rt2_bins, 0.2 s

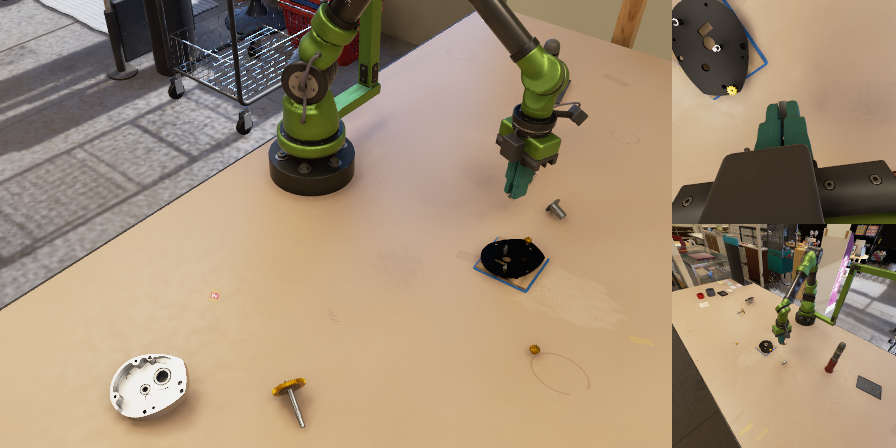R 384 104 88, -2 -3 -100, -95 31 1, 7. Camera 749 -820 841, -48 57 -66, 77 64 0

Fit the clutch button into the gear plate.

0 132 110 128 101 138 82 255
